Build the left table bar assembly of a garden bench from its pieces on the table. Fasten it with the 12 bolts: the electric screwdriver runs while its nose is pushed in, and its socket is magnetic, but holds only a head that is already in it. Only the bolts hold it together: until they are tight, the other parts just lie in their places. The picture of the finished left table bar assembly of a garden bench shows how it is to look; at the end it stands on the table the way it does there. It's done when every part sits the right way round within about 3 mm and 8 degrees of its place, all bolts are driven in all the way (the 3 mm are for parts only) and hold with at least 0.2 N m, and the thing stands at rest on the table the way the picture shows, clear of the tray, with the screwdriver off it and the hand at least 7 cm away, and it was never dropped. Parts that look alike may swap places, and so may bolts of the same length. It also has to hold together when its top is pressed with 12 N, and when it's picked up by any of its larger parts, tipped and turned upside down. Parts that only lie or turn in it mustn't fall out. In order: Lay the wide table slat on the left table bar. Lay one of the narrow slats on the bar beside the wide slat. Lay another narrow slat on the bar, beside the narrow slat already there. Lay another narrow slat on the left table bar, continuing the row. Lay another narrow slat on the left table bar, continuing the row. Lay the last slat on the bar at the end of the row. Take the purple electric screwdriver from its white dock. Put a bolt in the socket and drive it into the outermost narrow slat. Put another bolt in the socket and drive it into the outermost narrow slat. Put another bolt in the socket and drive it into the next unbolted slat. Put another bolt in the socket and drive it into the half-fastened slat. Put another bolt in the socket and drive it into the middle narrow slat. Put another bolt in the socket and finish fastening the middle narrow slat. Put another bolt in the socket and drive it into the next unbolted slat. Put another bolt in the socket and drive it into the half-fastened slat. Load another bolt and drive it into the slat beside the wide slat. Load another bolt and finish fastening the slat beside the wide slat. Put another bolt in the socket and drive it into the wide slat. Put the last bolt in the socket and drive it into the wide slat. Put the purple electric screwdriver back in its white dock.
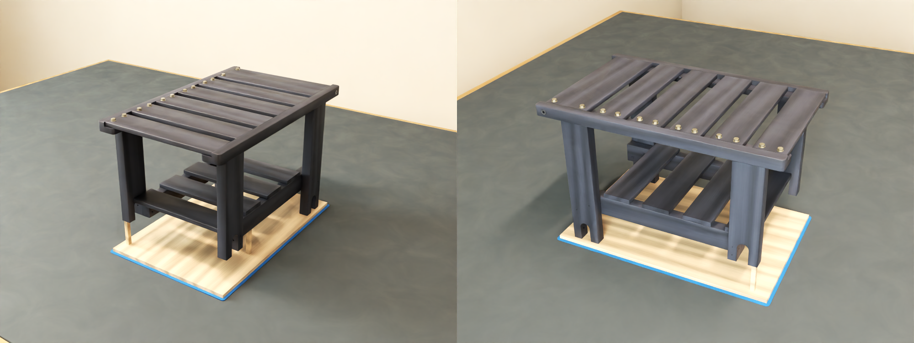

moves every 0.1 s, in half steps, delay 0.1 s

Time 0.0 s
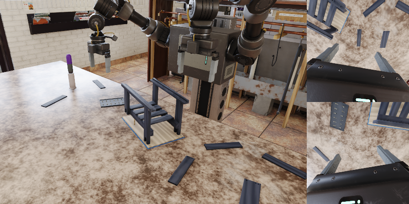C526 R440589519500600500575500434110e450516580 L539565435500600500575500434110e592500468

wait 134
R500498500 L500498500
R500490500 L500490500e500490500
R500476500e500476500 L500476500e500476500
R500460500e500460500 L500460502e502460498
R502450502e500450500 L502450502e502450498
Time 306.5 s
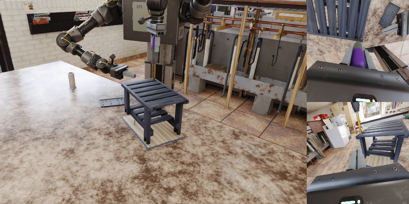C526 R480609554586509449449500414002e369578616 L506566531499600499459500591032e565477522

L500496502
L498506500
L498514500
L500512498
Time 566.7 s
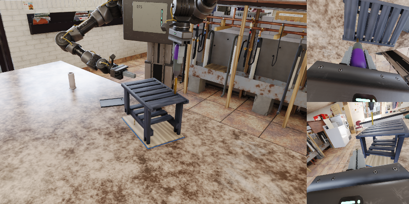C526 R480609554586509449449500414002e369577614 L529568489496600498459501591033e584483520

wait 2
L500506500
L500496500
L500486500
L500476502
L496466506
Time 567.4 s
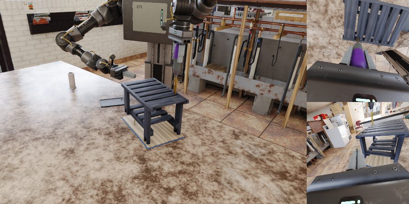C526 R480609553586509449449501414002e369577614 L529566489496600499459500591033e584482521

L490458516
L472456538e486468516
L451456562
L435462579
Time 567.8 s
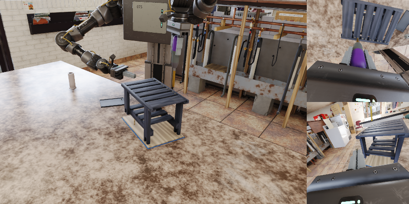C526 R480609553586509449449500414002e369576614 L524557495496600498459500591033e581476524

L431470589
L429478593e458472512
R500500502 L429484595
L427492595
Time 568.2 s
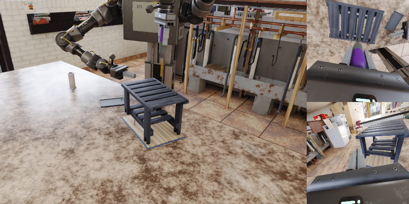C526 R480609553586509449449500414002e369576614 L511553513496600498459500591033e574471526

L421498595
L421506595
L423512599e418490511
L425518597
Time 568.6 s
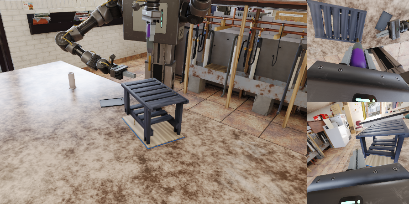C526 R480609553586509449449500414002e369577614 L496554532496600498459500591033e559468528

L425520593
L427528587
L435534579
L455538556
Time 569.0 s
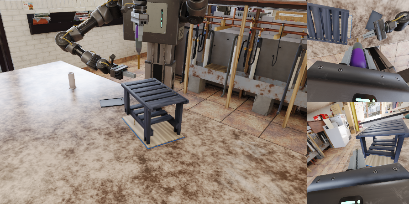C526 R480609554586509449449500414002e369577614 L482560550497600498459500591033e541470531

L476534532
L494524512e480510500
L502514502
R502498500 L502506498
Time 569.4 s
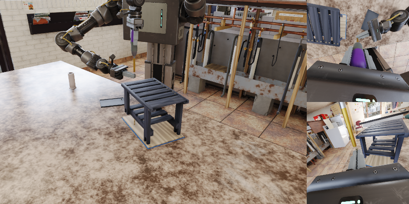C526 R480609553586509449449500414002e368577614 L479565554496600499459500591033e534472531

L500504498
L498502498
L500502500
L500502500
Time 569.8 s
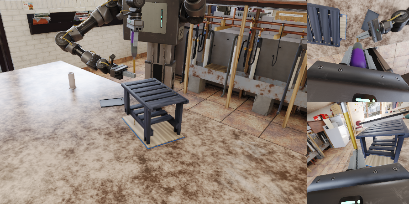C526 R480609554586509449449500414002e368576614 L479566554496600499459500591033e534473530

hold
L502502502
L500502502
L500504502
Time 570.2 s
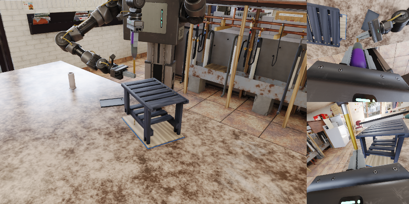C526 R480609554586509450449500414002e368576614 L479567554496600499459500591033e534473530

R500498500 L500506500
L500508500
L502510500
L502512500
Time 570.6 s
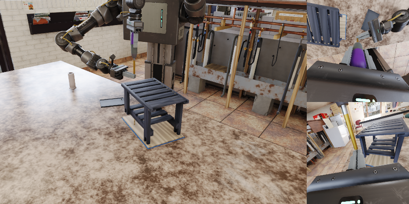C526 R480609554586510450449500414002e368576614 L479568554496600499459500591033e533474530

L502512500
L500510500
hold
L500504500
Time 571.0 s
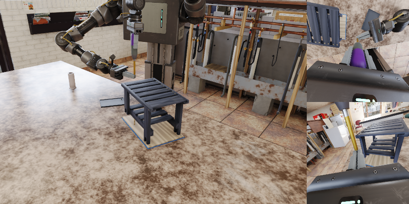C526 R480609554586509449449501414002e368577614 L479569554497600499459500591033e533475530

L500498502
L502496502
L500496502
L500498502
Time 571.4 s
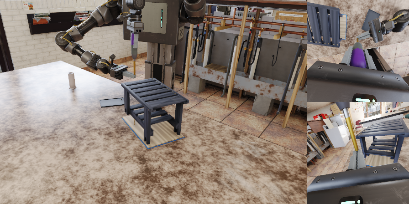C526 R480609554586509450449500414002e368576614 L479568554496600498459500591033e533474530

hold
hold
hold
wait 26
R500500500500500500515
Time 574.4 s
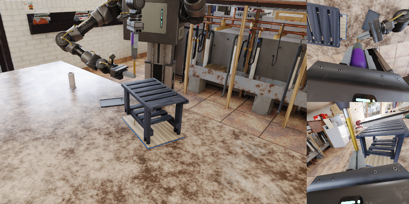C526 R480609554586509450449500414002e368576614 L479568554496600498459500591033e533474530

R500500500500500500512
L500498500
hold
hold
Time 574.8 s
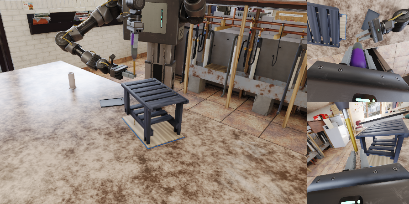C526 R480609553586509450449500414014e368576614 L479568554496600499459500591033e533474530

R494500506504500500500 L500492500
R486500512510502498500 L500486500
R478504514530504496500 L500478502
R476512516552508492496 L502472502
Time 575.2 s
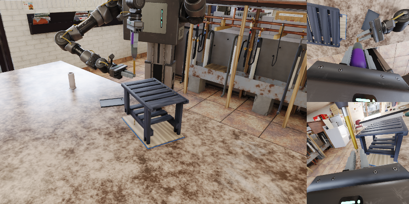C526 R478609555585512449448509415014e366575616 L479566554496600499459500591033e534473530

R476516514566512491500 L506470496
R478522512574516489500e482466498 L512468486
R482524508574518489500 L528468466
R484526508576522489500 L547464442
